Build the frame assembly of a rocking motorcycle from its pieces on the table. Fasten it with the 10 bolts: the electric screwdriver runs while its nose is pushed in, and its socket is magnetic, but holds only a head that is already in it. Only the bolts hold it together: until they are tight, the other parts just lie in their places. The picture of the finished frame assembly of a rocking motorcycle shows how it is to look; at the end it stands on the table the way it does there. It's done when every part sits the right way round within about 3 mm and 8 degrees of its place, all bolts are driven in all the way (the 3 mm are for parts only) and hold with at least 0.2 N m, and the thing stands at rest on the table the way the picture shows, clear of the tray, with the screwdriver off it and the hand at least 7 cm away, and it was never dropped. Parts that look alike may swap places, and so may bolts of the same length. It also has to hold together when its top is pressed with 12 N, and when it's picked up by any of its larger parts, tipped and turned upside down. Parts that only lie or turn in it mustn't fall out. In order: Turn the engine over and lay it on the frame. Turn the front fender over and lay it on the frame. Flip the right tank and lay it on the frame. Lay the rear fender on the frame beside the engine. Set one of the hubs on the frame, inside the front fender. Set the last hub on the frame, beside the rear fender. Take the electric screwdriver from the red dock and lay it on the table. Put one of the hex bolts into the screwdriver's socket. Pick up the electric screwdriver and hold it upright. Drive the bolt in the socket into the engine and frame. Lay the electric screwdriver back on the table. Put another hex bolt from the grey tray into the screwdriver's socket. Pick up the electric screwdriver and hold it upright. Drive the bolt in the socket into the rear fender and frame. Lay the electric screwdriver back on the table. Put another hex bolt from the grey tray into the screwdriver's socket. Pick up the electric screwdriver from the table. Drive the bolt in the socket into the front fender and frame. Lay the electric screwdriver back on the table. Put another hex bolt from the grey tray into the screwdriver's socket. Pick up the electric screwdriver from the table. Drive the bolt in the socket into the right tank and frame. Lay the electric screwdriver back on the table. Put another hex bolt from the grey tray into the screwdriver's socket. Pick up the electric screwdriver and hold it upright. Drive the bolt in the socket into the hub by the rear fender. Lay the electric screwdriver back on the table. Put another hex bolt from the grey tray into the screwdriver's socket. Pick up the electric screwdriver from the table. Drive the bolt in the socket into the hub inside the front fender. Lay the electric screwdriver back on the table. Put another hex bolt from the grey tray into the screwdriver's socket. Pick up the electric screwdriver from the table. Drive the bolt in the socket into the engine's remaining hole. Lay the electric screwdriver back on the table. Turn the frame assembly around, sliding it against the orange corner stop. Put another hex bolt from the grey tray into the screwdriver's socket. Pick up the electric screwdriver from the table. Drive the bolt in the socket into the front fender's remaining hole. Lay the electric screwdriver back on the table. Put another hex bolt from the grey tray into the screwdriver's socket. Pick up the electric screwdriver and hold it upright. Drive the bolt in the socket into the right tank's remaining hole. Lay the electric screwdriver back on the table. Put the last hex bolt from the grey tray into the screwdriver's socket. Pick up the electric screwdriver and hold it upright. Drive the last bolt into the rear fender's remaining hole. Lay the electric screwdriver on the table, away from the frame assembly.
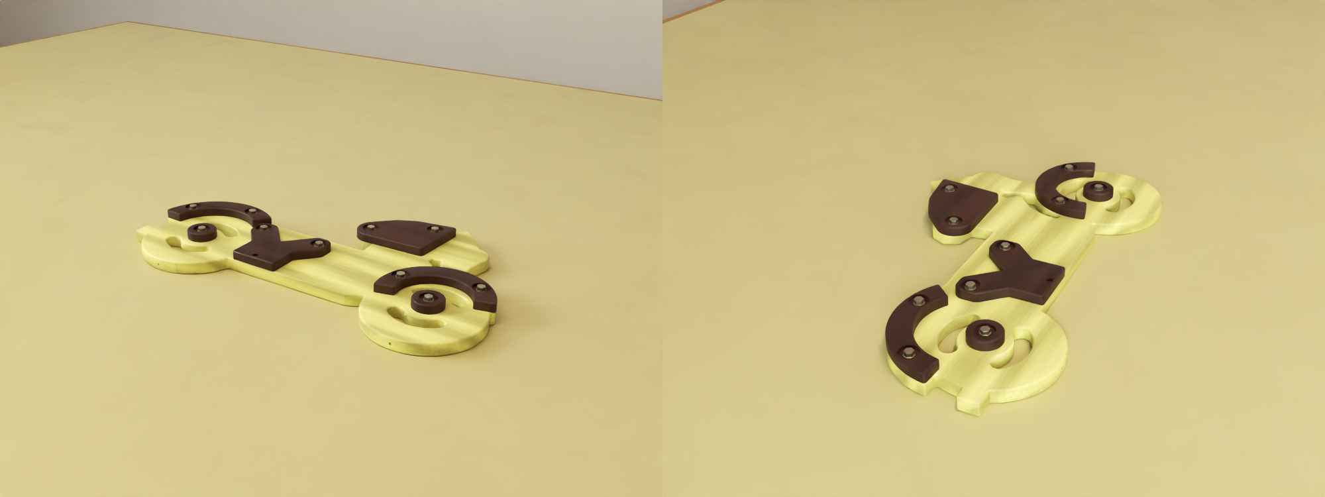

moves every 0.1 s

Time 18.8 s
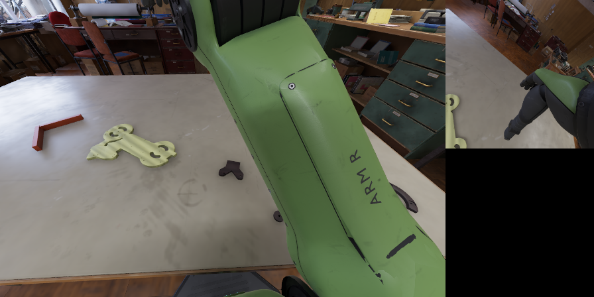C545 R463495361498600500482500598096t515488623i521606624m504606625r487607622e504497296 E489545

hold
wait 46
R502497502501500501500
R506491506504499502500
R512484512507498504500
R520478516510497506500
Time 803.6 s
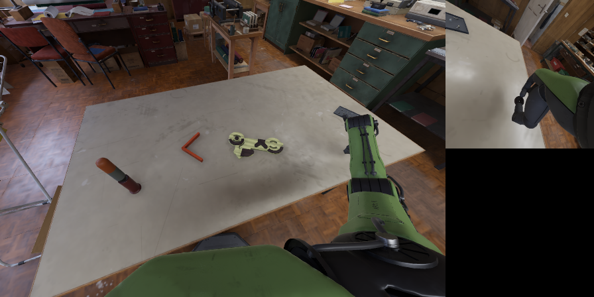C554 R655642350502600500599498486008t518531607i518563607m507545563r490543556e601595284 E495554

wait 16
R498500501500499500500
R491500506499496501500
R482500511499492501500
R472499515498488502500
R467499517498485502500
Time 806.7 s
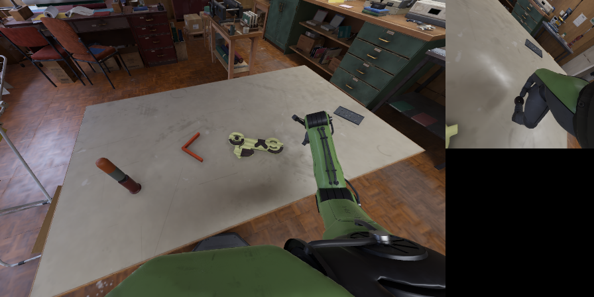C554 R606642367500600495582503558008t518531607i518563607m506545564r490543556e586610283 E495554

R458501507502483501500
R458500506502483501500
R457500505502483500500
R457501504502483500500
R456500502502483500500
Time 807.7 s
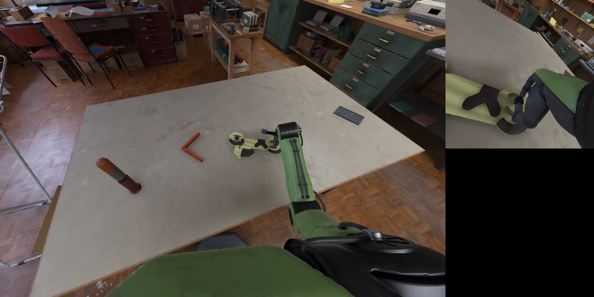C554 R569647369499600501542500591008t518531607i518563607m506545564r490543556e568622277 E495554

R497509500
hold
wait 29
R500501500
R500502500
R500503499
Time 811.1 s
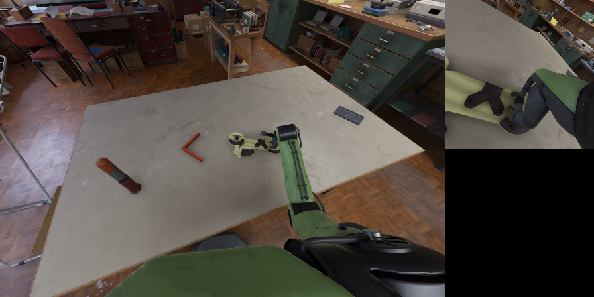C554 R569649369499600501542500591008t518531607i518563607m506545564r490543556e568622276 E495554

R500503499
R500503500
hold
R499501500
R499501500
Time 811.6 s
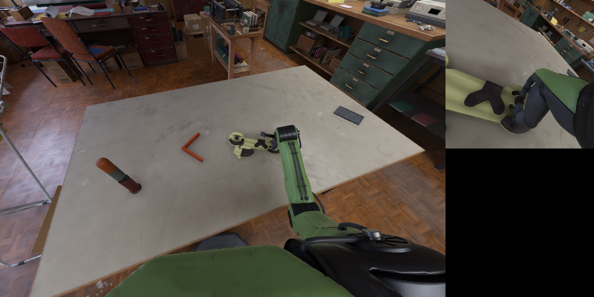C554 R569650369498600501542500591008t518531606i518563607m506545564r490543556e568623276 E495554

R500501500
hold
hold
hold
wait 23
Rt501506498i501494497
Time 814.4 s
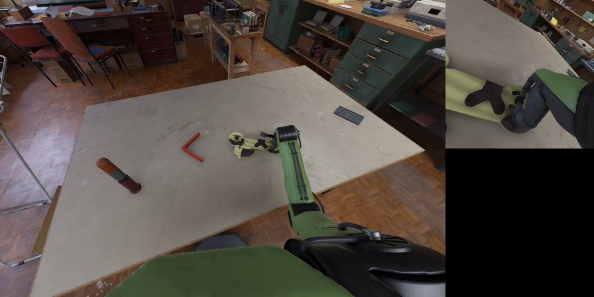C554 R569650369498600501542500591008t518531606i518563607m506545564r490543556e568623276 E495554

R500500500t501507497i501493496m500500499
Rt501508497i501492496
hold
Rt500504499i501496499
Rt500499500i500501500m500500501
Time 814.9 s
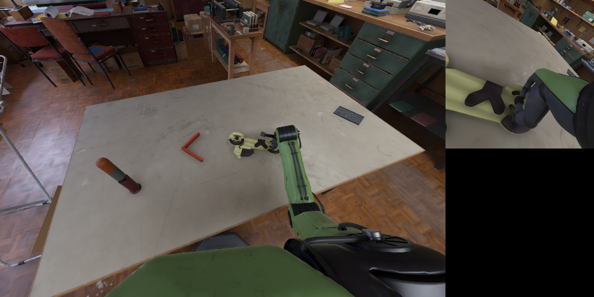C554 R569650369498600501542500591008t518531606i518563607m507545563r490543556e568623276 E495554

R500500500t500498500i500502500
Rt500497500i500503500
hold
Ri500501500m500499502r500499502
Rt499495501i499503500
hold
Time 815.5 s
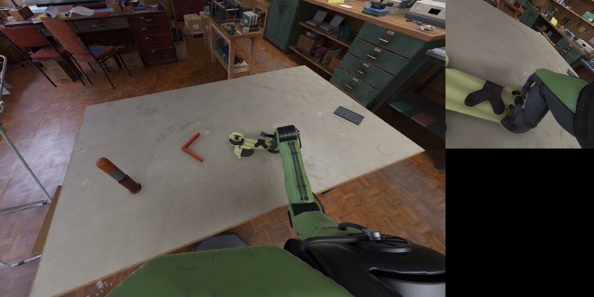C554 R569650369498600501542500591013t518527606i518566607m506544565r490542558e568623275 E495554

Rt499496500m500500501r500500501
hold
R500497500t500499499
R500492500
R500486500t500501500m500500502r500499501
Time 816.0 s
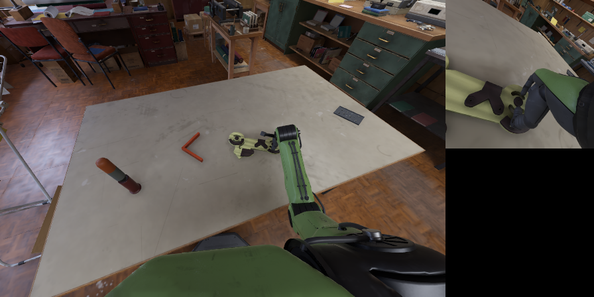C554 R569649369499600501542500591018t517523606i517569607m506544566r490542559e568622276 E495554

R500481500m500500505r500499504
R499479500502500499500m500500506r500499505
R500479500503499499500t500501500m500500505r500499505
R500485500
Rm500500502r500500502
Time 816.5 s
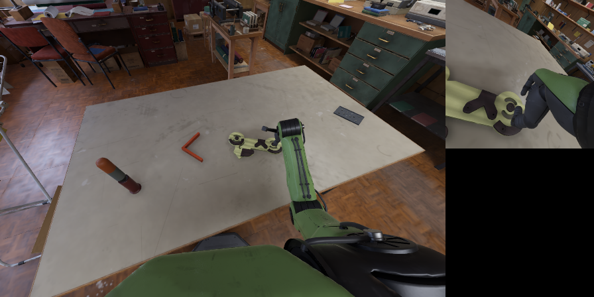C554 R569639369500600504542496591017t517525606i517569607m506544573r490540565e569621278 E495554

R500499500500500500500
Rr500500501
hold
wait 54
R500496500
R500491500
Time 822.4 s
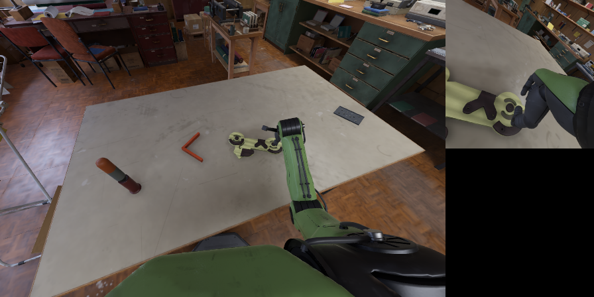C554 R569639369500600504542496591016t517525606i517569607m506544574r490540566e569621278 E495554

R500491501
R500495501500500500500
R500499500
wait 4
Rt500499502i500502503m500500501
Rt501493510i500510512m499501514
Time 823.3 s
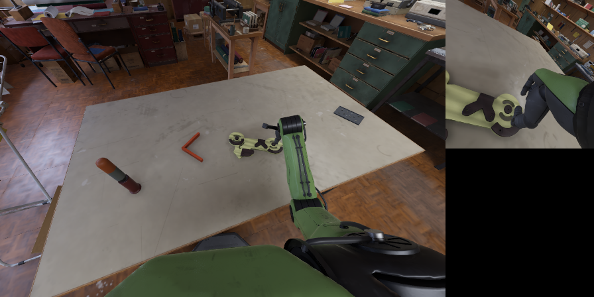C554 R569636369501600504542496591017t517525607i517569608m506544574r490540566e569621279 E495554

Rt501481517i500524517m498513534
Rt501472515i504531512m499543546
Rt499472507i505522505m501553535
Rt498482500i506509500m502547515
Rt497491498i504504499m501525502
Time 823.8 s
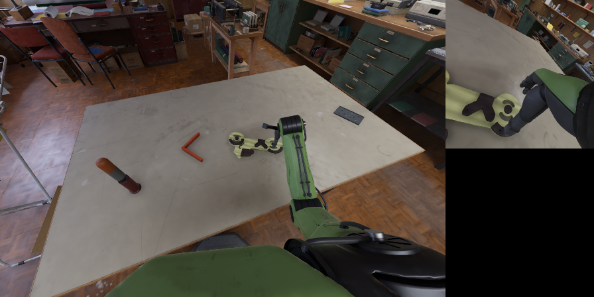C554 R569636369501600504542496591093t517491624i522603625m506595626r490540566e569621279 E495554

Rm500511499
hold
hold
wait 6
B500500502
R496500501500499500500 B500500509
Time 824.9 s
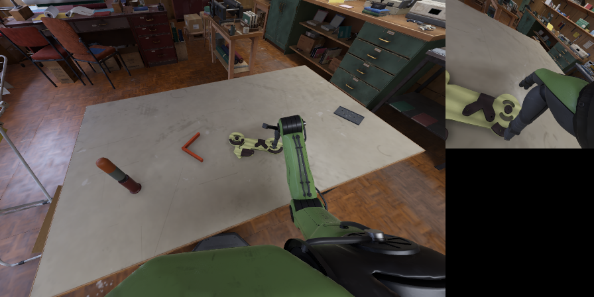C554 R569636369501600504542496591096t515488623i524604625m506606625r490540566e569621279 E495554

R490499504500497501500 B500500520
R483499508500495501500 B500500533
R477499511500494502500 B500500544
R475500510500494502500 B500500554
R477500509500494502500 B500500561
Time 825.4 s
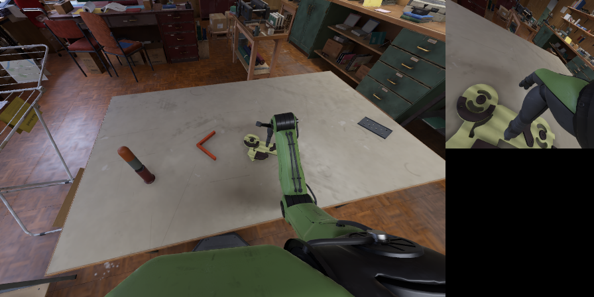C554 R559636373497600504533497594096t515488623i524604625m506606625r490540566e564621281 E495554

R479499508500494502500 B500500569
R482499506500495501500 B500500574
R484500505501496501500 B500500579
R487500504501497501500 B500500581
R490500503500498501500 B500500583
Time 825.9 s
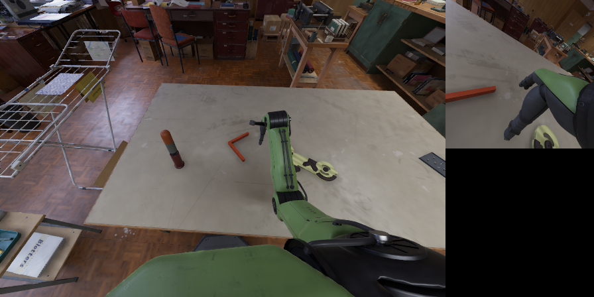C554 R551636376495600504526497596096t515488623i524604625m506606625r490540566e556620285 E495554

R494500502 B500500581
R499500500 B500500579
R503500499 B500500574
R507499497500501499500 B500500568
R511500496500503499500 B500500560
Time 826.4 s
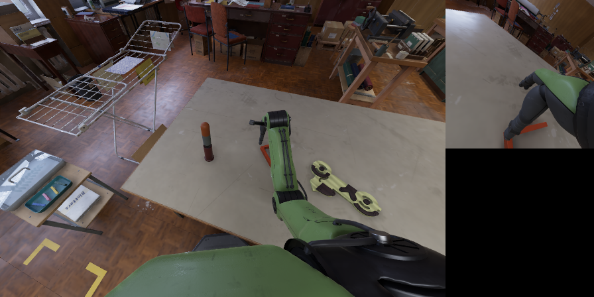C554 R552636376495600504526498596096t515488623i524604625m506606625r490540566e558620284 E495554

R514500495500504499500 B500500552
R517500494500505499500 B500500542
R520500492500505498500 B500500531
R522500491500506498500 B500500520
R524500490500507498500 B499500510
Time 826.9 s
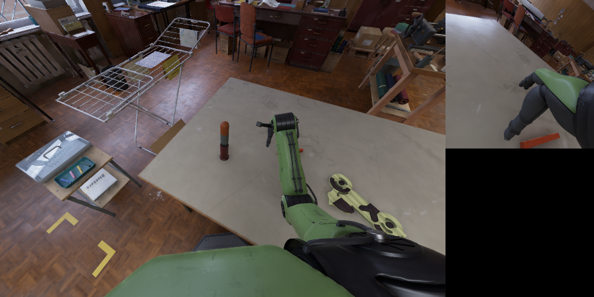C554 R562636372498600504536497593096t515488623i524604625m506606625r490540566e563621282 E495554

R520500491500506499500 B492500511
R508500496500502499500 B477500524
R489499502500497501500 B461499543
R474496507501493502500 B450497558
R469497509501492502500 B445497564
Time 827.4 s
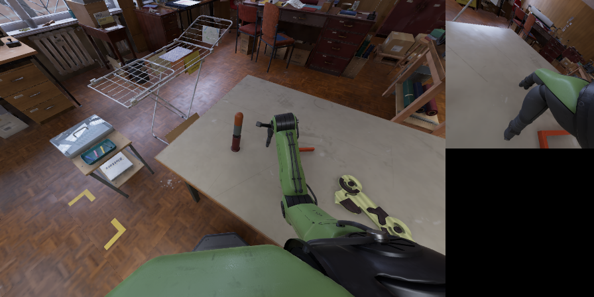C554 R559636373497600504533497594096t515488623i524604625m506606625r490540566e564621283 E495554

R476499509500494502500 B444497563
R492501503 B450497555
R505500498500501500500 B462498543
R518501495500505498500 B477499524
R530502492500508498500
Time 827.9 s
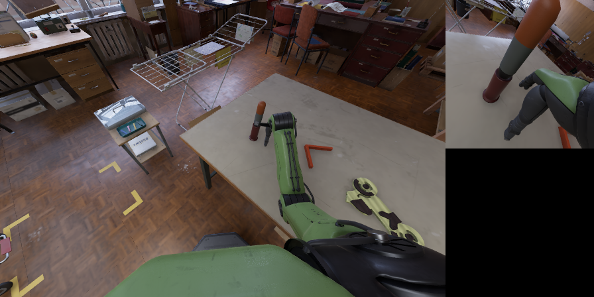C554 R560635373498600504534497594096t515488623i524604625m506606625r490540566e561621284 E495554

R533503490500509497500
R525502491500507498500
R513501493
R505499496500501499500
hold
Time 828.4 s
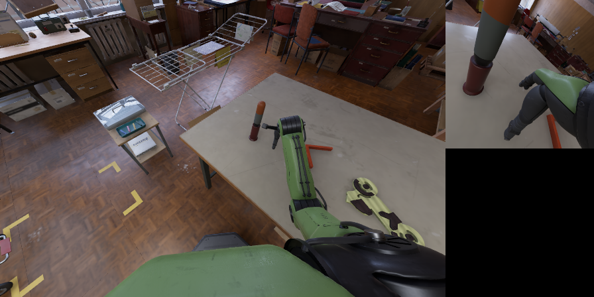C554 R568636369501600505541496591096t515488623i524604625m506606625r490540566e569621279 E495554

hold
R501500500
R501499500500501500500
hold
R500500500500500500500
hold
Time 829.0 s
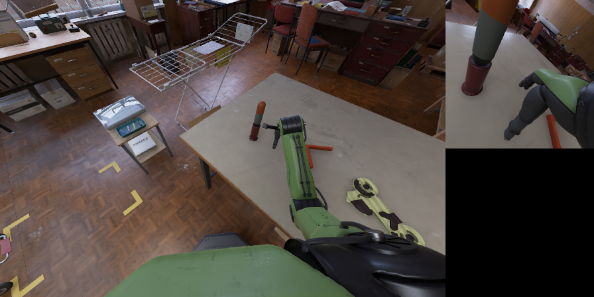C554 R569636369501600504542496591096t515488623i524604625m506606625r490540566e569621279 E495554

hold
R499500500501500500500t500506501i500495500m500493500
R499500503504502502500t500512501i500488500m500487500
R499500506507504504500t500515501i500490500m500487500
R499499508510506506500t500513500m500487500
R499499508512506507500t500506500i500493499m500495500
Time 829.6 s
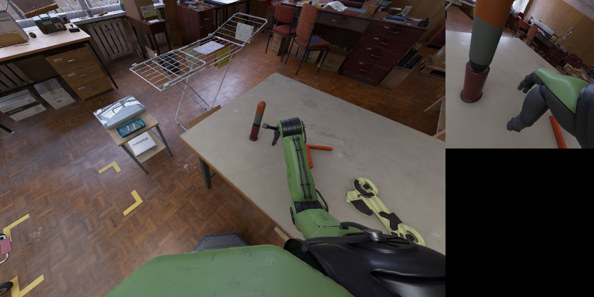C554 R568636372496599513547490588074t515503624i524592626m506591625r490540566e570621277 E495554

R499498509513507508500t500505500i500496500m500495500
R498498508514507510500i500496500m500497500
R497497508514506510500t500504500i501500500m500498500
R497497507514505510500t500509500i500497500m500497500r500500498
R498495506514505511500t501514500i500494500m500494500r500500497
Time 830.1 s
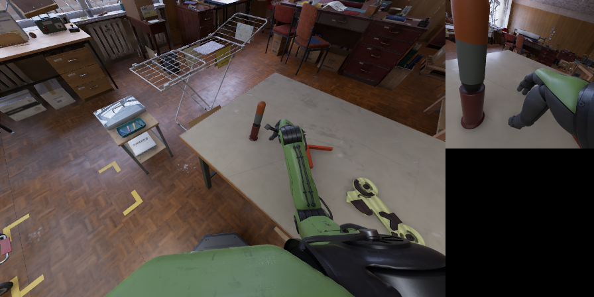C554 R567634377482591538559479578061t515510624i524586626m506586625r490540566e572623271 E495554

R498495505513505512500t500498500i500499500m500499500r500500501
R497494504513504512500r500500502
R496494503513503512500
R495492502513503513500
R494492500512502513500
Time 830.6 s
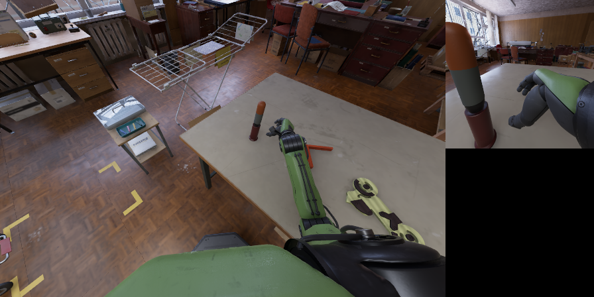C554 R564631379467574559569476568061t515509624i524585626m506585625r490540566e575624265 E495554

R494491499512501513500
R495491498511501514500
R495491498511500514500
R494491497511499514500
R494490495511499515500
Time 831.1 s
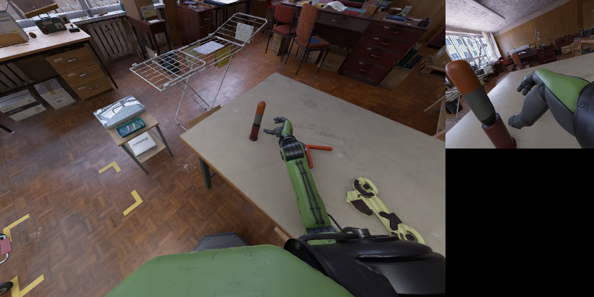C554 R561625379452550572575481564062t515508624i524585626m506585625r490540566e577625258 E495554

R494490494510499515500
R493490493510498515500
R493490492509497515500
R494489490509497515500
R494489490508496515500
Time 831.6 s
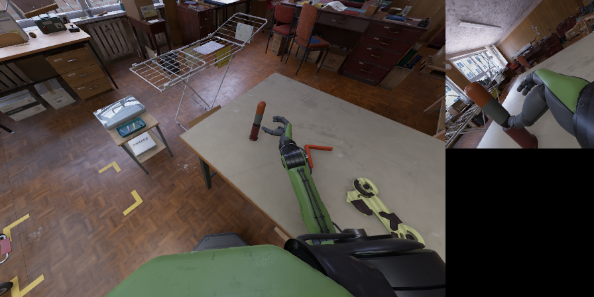C554 R557619375439522576576491564062t515508624i524585626m506585625r490540566e579625252 E495554

R494490490508496515500
R494491490507496513500
R495493491505496511500
R496495493504497508500
R498497496
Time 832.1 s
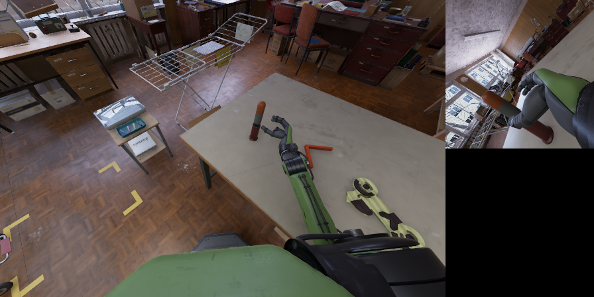C554 R554614370431500572572501569062t515508624i524585626m506585625r490540566e581625248 E495554

hold
hold
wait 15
R499500502
R493499508500502501500
R487499515500503501500
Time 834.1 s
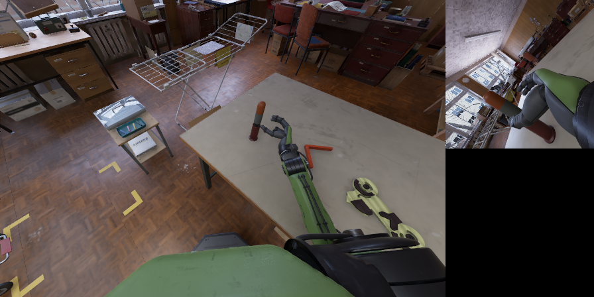C554 R553614371431499573573501569062t515508624i524585626m506585625r490540566e579626249 E495554

R482500521499503501500
R480500523499503500500
R483499520499502499500
R488500514499501499500
R494500507
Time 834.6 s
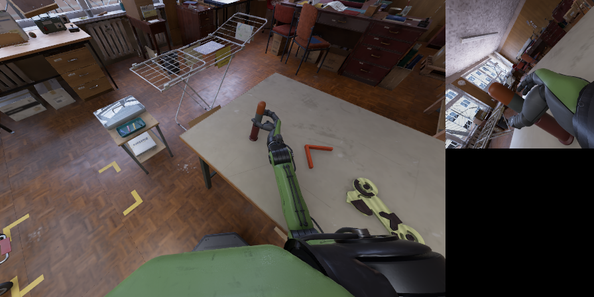C554 R545614381435500576576502565062t515508624i524585626m506585625r490540566e565629258 E495554

R498500502499500500500
hold
Rt500506500i500495500m500495500
hold
Ri500495500m500495500
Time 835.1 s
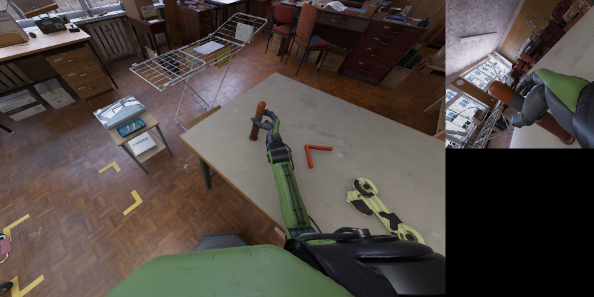C554 R544614381435500576576502565054t515512624i524582626m506581625r490540566e564629259 E495554

Rt500504500i500495500m500495500
Rt500504500i500495500m500495500
Rt500504500i500495500m500495500
Rt500504500i500495500m500495500
Rt500504500i500494500m500496500
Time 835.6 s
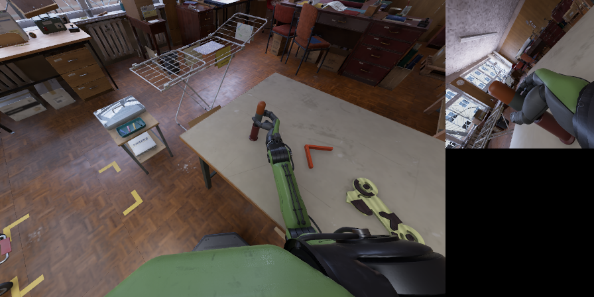C554 R544614381435500576576502565041t515518624i524574626m506574625r490540566e564629259 E495554

Rt500504500i500494500m501496500
Rt500504500i500494500m501496500
Rt500504500i500494500m500496500
Rt500504500i500494500m500495500
Rt500501500i499498500m499500500
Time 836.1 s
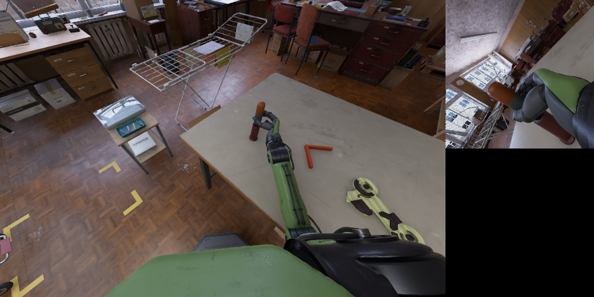C554 R545614381435500576576502565031t515522625i524567626m506568625r490540566e564629259 E495554

Rt501513497i499494498m500495498r500500498
Rt502525493i498489496m499490496r500500497
Rt503530490i498485495m500487495
Rr500500497
Rt503529491i498484495m499486495r500500497
